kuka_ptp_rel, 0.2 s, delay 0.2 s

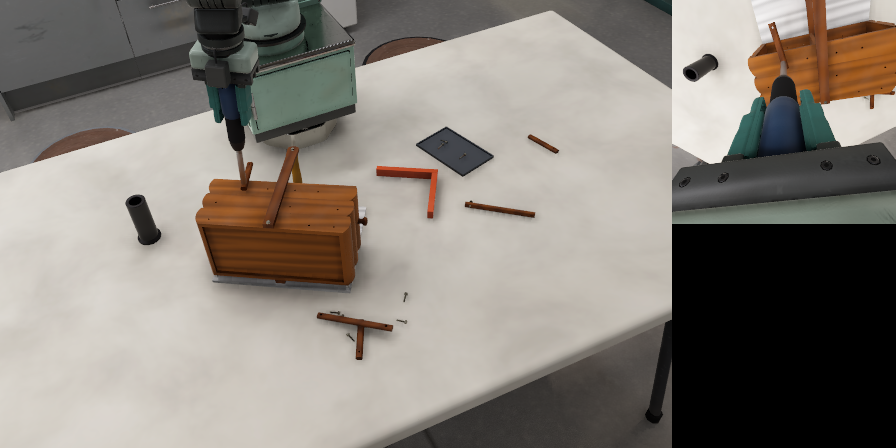R joints 11 13 -14 119 -1 47 9, 347 -199 317, -2 -7 -100, 55 83 -6, 34. Camera 1240 -337 920, -67 22 -70, 39 92 -8

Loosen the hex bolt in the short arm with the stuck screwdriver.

GRIP(0.4)
